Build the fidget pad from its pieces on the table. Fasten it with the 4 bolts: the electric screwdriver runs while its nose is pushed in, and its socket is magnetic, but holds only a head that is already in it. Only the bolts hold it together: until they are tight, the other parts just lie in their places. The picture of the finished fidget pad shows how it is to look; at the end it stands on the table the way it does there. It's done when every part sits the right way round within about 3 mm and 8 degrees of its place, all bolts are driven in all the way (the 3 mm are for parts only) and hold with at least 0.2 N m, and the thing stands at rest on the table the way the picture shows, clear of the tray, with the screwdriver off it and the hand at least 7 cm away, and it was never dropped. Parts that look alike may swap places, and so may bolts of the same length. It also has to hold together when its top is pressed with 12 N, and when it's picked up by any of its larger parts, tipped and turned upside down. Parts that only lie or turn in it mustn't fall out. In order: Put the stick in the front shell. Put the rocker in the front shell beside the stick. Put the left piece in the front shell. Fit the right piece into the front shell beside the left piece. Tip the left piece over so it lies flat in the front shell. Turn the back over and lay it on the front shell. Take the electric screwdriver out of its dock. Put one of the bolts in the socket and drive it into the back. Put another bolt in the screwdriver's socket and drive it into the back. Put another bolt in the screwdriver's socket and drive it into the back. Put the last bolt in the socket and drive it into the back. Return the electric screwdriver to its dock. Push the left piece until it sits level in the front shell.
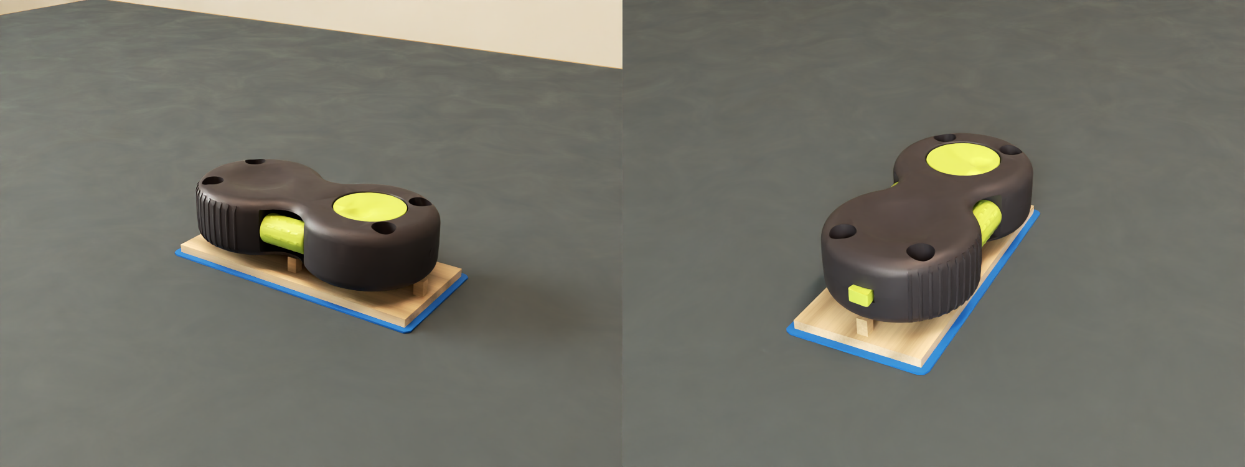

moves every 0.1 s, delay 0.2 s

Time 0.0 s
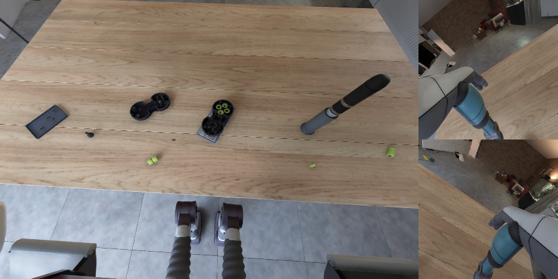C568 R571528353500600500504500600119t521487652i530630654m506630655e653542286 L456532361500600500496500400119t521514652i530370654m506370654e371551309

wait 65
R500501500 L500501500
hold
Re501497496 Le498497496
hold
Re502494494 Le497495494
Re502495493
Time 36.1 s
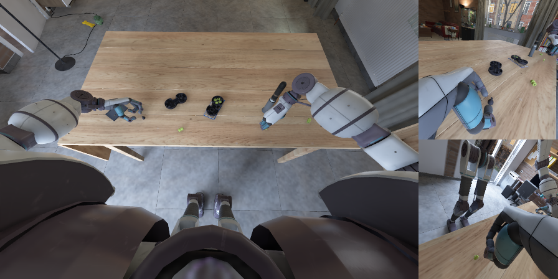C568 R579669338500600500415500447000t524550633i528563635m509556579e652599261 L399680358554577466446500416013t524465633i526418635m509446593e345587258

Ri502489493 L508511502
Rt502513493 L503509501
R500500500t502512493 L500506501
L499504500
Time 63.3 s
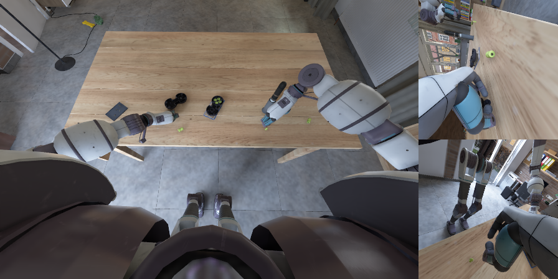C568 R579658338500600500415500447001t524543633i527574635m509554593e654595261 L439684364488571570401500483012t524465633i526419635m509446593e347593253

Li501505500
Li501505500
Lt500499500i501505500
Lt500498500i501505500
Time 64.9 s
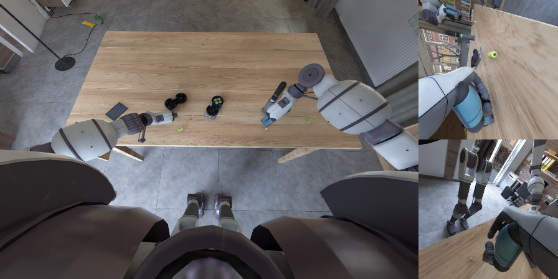C568 R579658338500600500415500447001t524543633i527574635m509554593e654595261 L439682364488571570401500483002t524459633i527427636m509447585e346592253

R500500500 Lm500499497
hold
Lm500498499
Lm500498499
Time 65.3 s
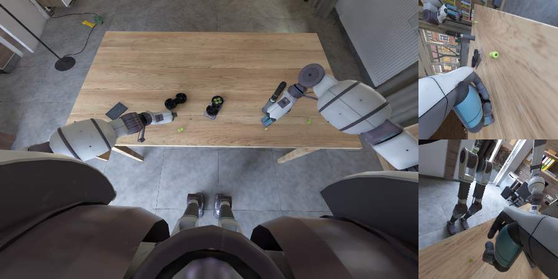C568 R579658338500600500415500447001t524543633i527574635m509554593e654595261 L439681364488571570401500483003t524459633i527427636m509444579e346591253

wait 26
R501502500t500501500i500499500 L501498500
R502506501t501504499i501496498m500500499 L504494500499500500500
R504513502t501508497i501492496m500499496 L509488501496501500500
R506520504t502513494i502488494 L515483502492502500500e498486522
R508525506t502514493i502488494m500500496 L522480503487503500500e501487529
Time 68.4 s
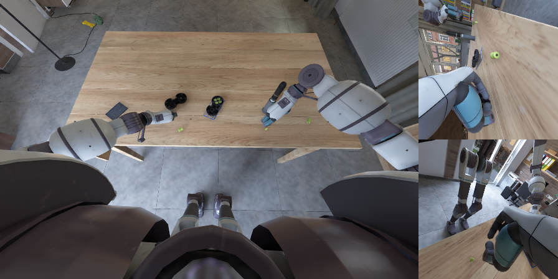C568 R580659338500600500415500447000t524544633i527572635m509554592e654596261 L440680364488571569401500483003t524459633i527427636m509444578e346591253

R508527506t502511495i502490496m500500496 L529479503483504500500
R506522504t502511495m500500496 L533478505481504501500t500496499e510492542
R504514503t502512494i502490495m500500496 L535481505480505501500
R502507502t502513494i502489495m500500496 L536485504480505500500
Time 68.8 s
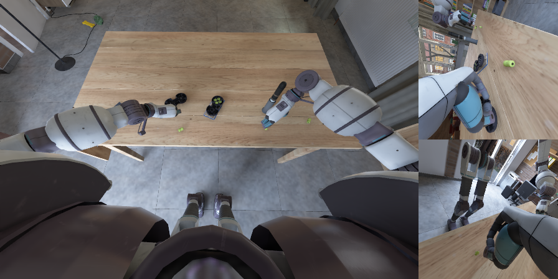C568 R583670340500600499415499447000t525551631i529565632m509554586e651599262 L449672365491583556401497488003t524459633i527427636m509444578e347585269

R501503500m500500496 L535487505480505500500
Rt502513493m500500497 L536489505479505500500
Rt502514493i502488494m500501497 L538490507479505500500t500495498i501506497
L538492508480505500500
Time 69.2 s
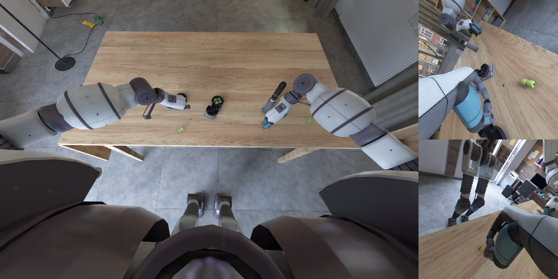C568 R584673341500600499415500447000t524551632i528565633m509554582e651600262 L462667366493593535400495494003t524459633i527428636m509444578e353586281

Ri502488493m500502498 L538494509480505500500
Rt503514492i501487493m500501499 L537496508480505501500
Ri500487493 L537497507480504501500
L537498505481504501500
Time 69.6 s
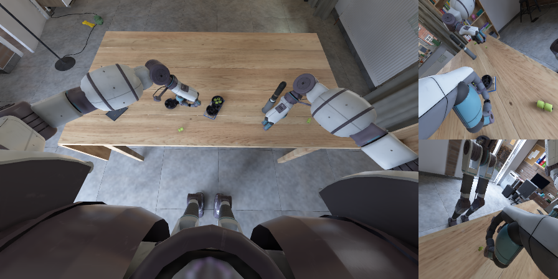C568 R584673341500600500415500447000t524552632i531565634m509555579e651600262 L477664368495599509400495504002t523459633i527428636m509444578e367591299

Rt504515491 L538500505481505500500e548508535
L537504505481505500500
L535508506482504501500
L530513504484504501500t501495499
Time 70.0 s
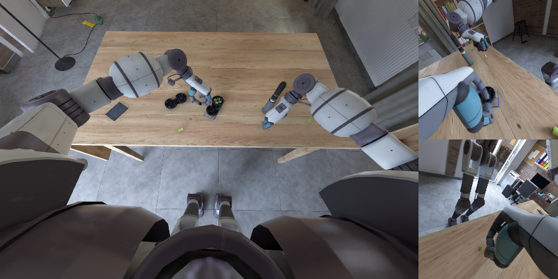C568 R584673341500600500415500447000t523552632i528565634m509556578e651600262 L492663369494598481401497512002t523459633i527428636m509444578e386596314

L523516503487503501500
L515517501492502501500
L508516500496501500500
L503512500t501496498
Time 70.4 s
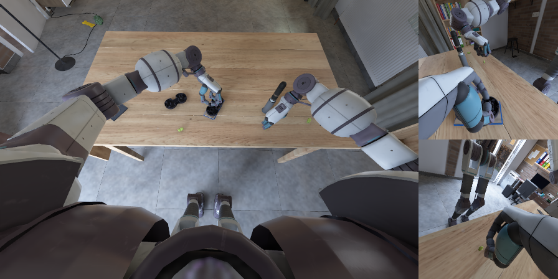C568 R584673341500600500415500447000t523552632i528565634m509556578e651600262 L504667370492591459402500518002t523458633i527428636m509444578e406600323

L500508500
L500504500
hold
hold
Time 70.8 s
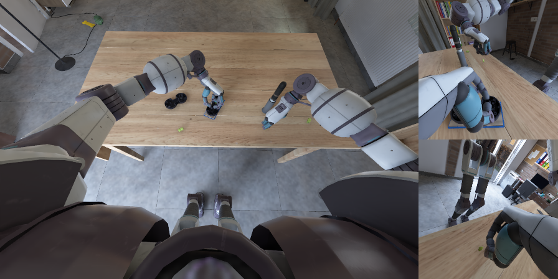C568 R584673341500600500415500447000t523552632i528565634m509556578e651600262 L507672370492589456402501519002t524458633i527428636m509444578e411602324

hold
hold
hold
hold
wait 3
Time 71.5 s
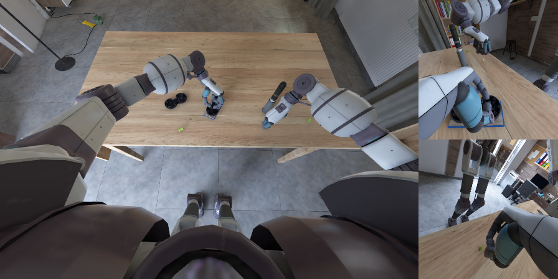C568 R584673341500600500415500447000t523552632i528565634m509556578e651600262 L507673370492590456402500519002t524458633i527428636m509444578e411602324

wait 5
Li501505498
hold
Lt502495498
Li501505497
hold
hold
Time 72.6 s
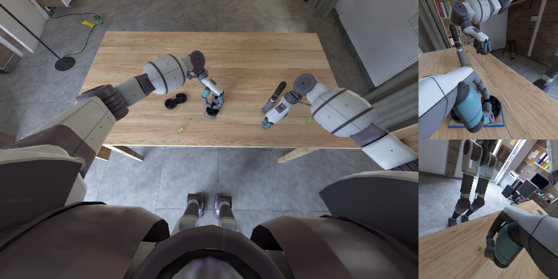C568 R584673341500600500415500447000t523552632i528565634m509556578e651600262 L507673370492590456402500519002t524458633i527428636m509444578e411602324

L501501499505500499500
L502502498511501498500
L501503498510501498500
L500504499505500499500
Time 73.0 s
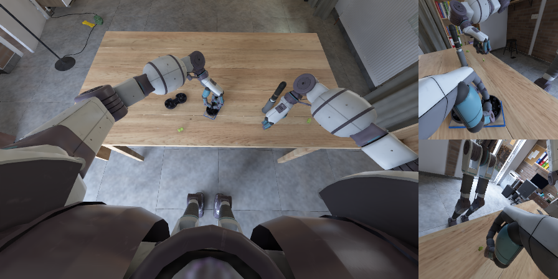C568 R584673341500600500415500447000t523552632i528565634m509556578e651600262 L507673370493592460402500519002t525458633i527428636m509444578e410603323

L500505500
L501505500e500499501
L501505500
L500505500
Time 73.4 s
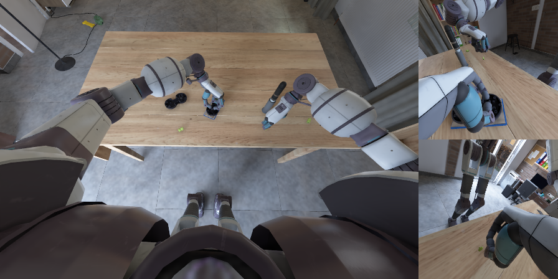C568 R584673341500600500415500447000t523552632i528565634m509556578e651600262 L507675370494594467402500519002t525458633i527428636m509444578e407603321

L500505499
L499505500t500497499i500504498
L499499500m500501502
Li501504498m500501503
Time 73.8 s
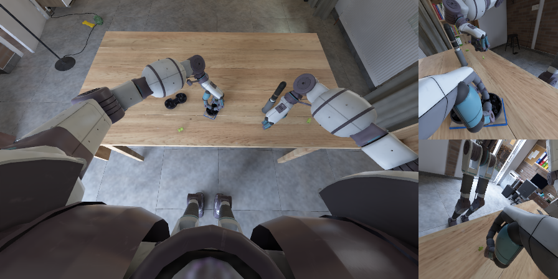C568 R584673341500600500415500447000t523552632i528565634m509556578e651600262 L508677370494594467402500519002t524458633i527428636m509444578e408603322

Lm500501503
hold
Lm500500501
Lm500500501
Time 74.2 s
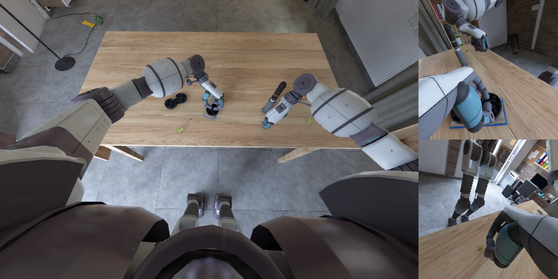C568 R584673341500600500415500447000t523552632i528565634m509556578e651600262 L507676370494594467402500519001t524458633i527428635m509445581e407603321

hold
Lt501497499
L499499499
hold
L500500500
L501501501
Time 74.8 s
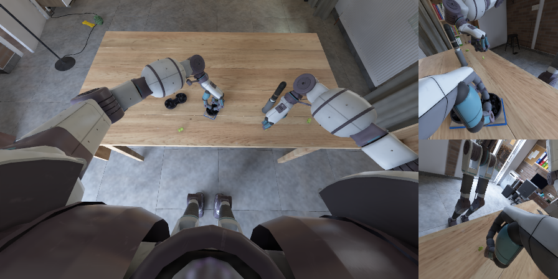C568 R584673341500600500415500447000t523552632i528565634m509556578e651600262 L507676369494594467402500519001t524458633i527428636m509445582e407603321

L501501502
L501501503
L499500503
L497500501
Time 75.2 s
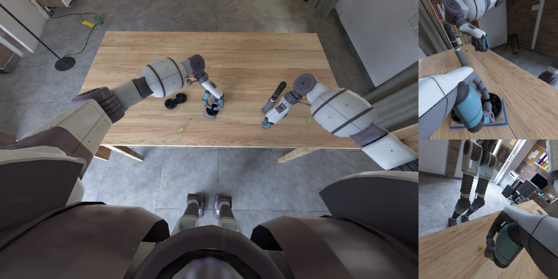C568 R584673341500600500415500447000t523552632i528565634m509556578e651600262 L508676370494594467402500519001t524458633i527428635m509445582e408603322

L496501500
L496502498
L498503497
L500500501
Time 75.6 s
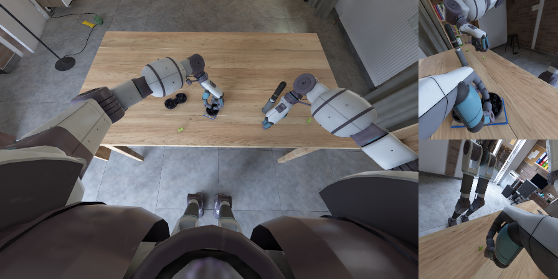C568 R584673341500600500415500447000t523552632i528565634m509556578e651600262 L507676371494594467402500519001t524458633i527428635m509445582e407603322

hold
hold
hold
hold
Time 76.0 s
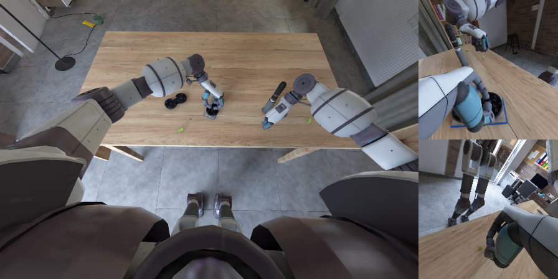C568 R584673341500600500415500447000t523552632i528565634m509556578e651600262 L507676370494594467402500519001t525458633i527428636m509445582e408603322

hold
hold
hold
hold
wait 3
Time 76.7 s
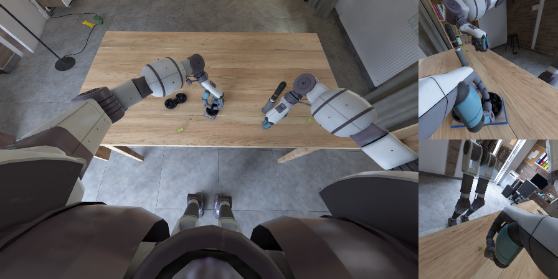C568 R584673341500600500415500447000t523552632i528565634m509556578e651600262 L507676370494594467402500519001t525458633i527428636m509445582e408603322

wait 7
L500500500
L500499500
L499499500
L498500499
L498501498
L500501497
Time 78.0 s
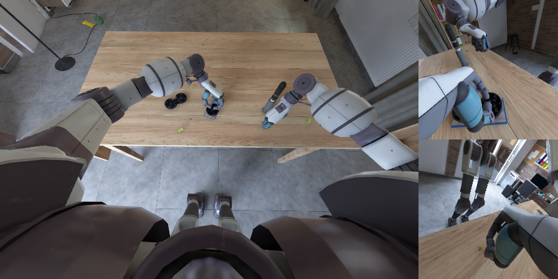C568 R584673341500600500415500447000t523552632i528565634m509556578e651600262 L507676370494594467402500519001t525458633i527428636m509445582e407603322

L502501499
L503502500
L503501502
L502500502
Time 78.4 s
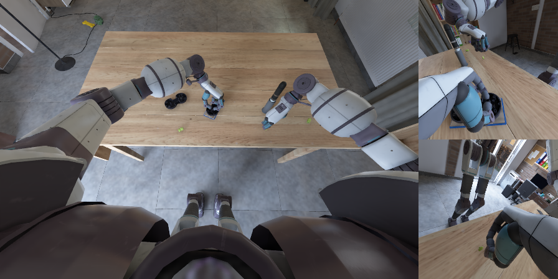C568 R584673341500600500415500447000t523552632i528565634m509556578e651600262 L507676370494594467402500519001t524458633i527428636m509445582e407603321

L500500503
L497501502
L496501501
L496502499
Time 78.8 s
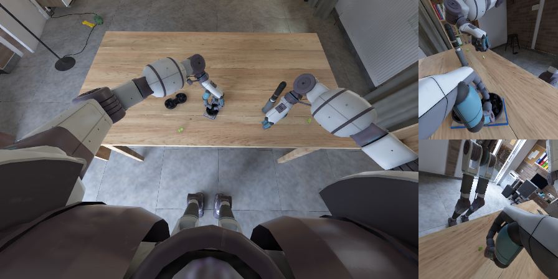C568 R584673341500600500415500447000t523552632i528565634m509556578e651600262 L508676371494594467402500519001t525458633i527428636m509445582e408603322

L498502498
L499503497
L500500501
hold
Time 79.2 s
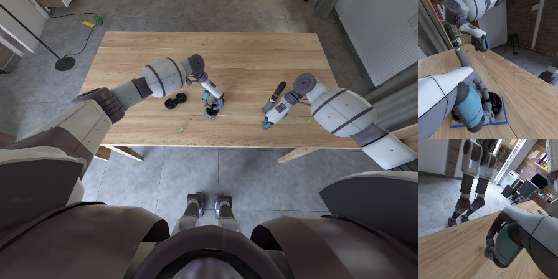C568 R584673341500600500415500447000t523552632i528565634m509556578e651600262 L507677370494594467402500519001t524458633i527428636m509445582e407603321

hold
hold
hold
hold
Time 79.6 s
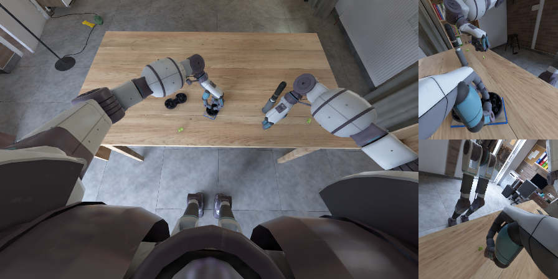C568 R584673341500600500415500447000t523552632i528565634m509556578e651600262 L507676370494594467402500519001t525458633i527428636m509445582e408603321

hold
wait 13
L499500498
L500499497
L501500498
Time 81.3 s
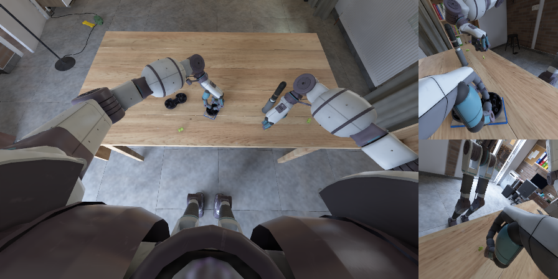C568 R584673341500600500415500447000t523552632i528565634m509556578e651600262 L507676370494594467402500519001t525458633i527428636m509445582e408603321

L502500500
L502501502
L500500503
L498500502
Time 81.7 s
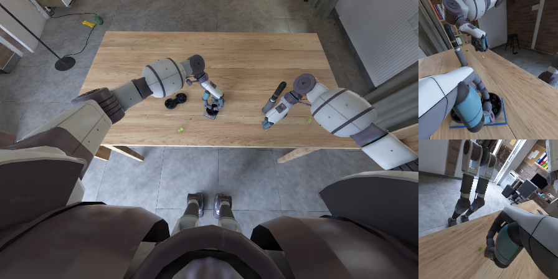C568 R584673341500600500415500447000t523552632i528565634m509556578e651600262 L507676370494594467402500519001t525458633i527428636m509445582e408604321

L497501501
L497502499
L497502499
L498503498
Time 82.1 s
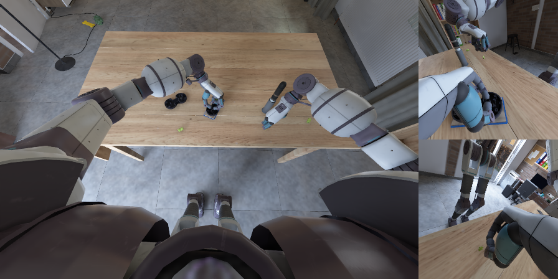C568 R584673341500600500415500447000t523552632i528565634m509556578e651600262 L507676371494594467402500519001t525458633i527428636m509445582e408604321

L500500500
L500500501
hold
hold
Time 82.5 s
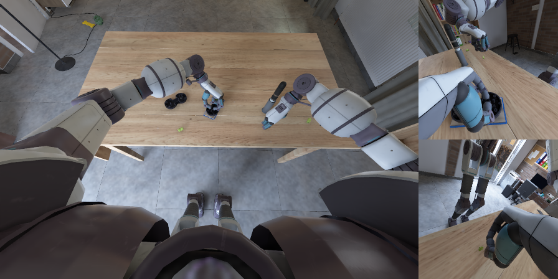C568 R584673341500600500415500447000t523552632i528565634m509556578e651600262 L507676370494594467402500519001t524458633i527427636m509445582e407604321

hold
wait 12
L500499501
L499499501
L498500501
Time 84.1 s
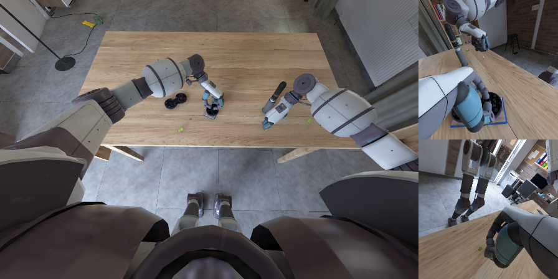C568 R584673341500600500415500447000t523552632i528565634m509556578e651600262 L507676370494594467402500519001t525458633i527427636m509445582e408604321

L498501499t500497499
L498501497t500496499i501506498m500500499
L499502497m500500498
L501502498m500499497
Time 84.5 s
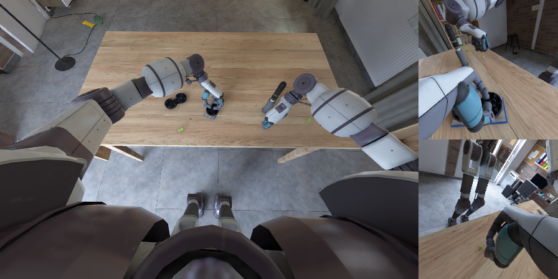C568 R584673341500600500415500447000t523552632i528565634m509556578e651600262 L507676370494594467402500519001t524458633i527427636m509445582e407604321

L501502500t501496498
L501502502
L500503503m500500499
L499503503
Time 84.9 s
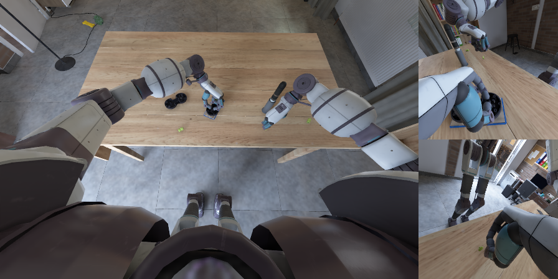C568 R584673341500600500415500447000t523552632i528565634m509556578e651600262 L507676370494594467402500519001t524457633i527428636m509444580e407604321

L497503502t500497499
L500501500m500501502
L500501501t500497499
Lm500501503
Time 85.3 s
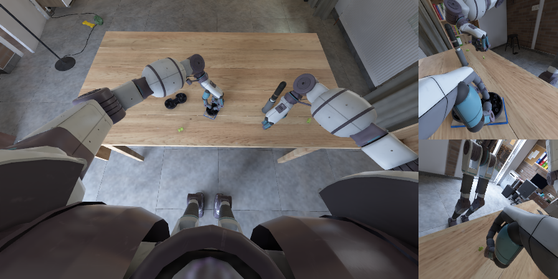C568 R584673341500600500415500447000t523552632i528565634m509556578e651600262 L507676371494594467402500519001t525457633i527428636m509444579e408604322

L499501501
hold
hold
hold
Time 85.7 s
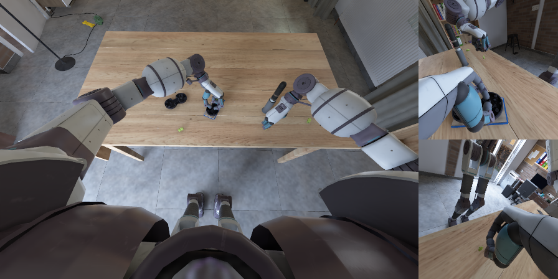C568 R584673341500600500415500447000t523552632i528565634m509556578e651600262 L507676371494594467402500519001t525458633i527428636m509445582e408604321

hold
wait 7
L498501499
L498501498
L499501498
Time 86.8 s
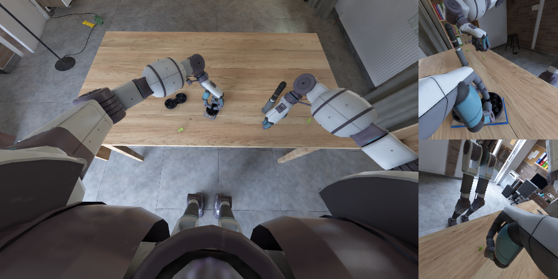C568 R584673341500600500415500447000t523552632i528565634m509556578e651600262 L507676371494594467402500519001t525458633i527428636m509445582e408604321

L500501500
L501502502
L500502502
L498502502
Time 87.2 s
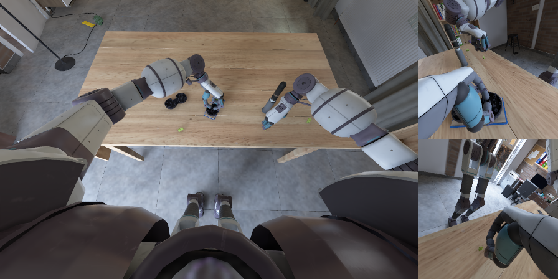C568 R584673341500600500415500447000t523552632i528565634m509556578e651600262 L507676370494594467402500519001t524458633i527428636m509445582e408604321

L496502502
L496502500
L496503498
L500501501
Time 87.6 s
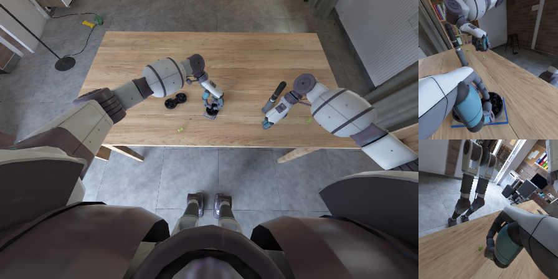C568 R584673341500600500415500447000t523552632i528565634m509556578e651600262 L507676371494594467402500519001t524458633i527428636m509445582e408604321

Lt501497499
hold
hold
L499500500t501496498m500499499
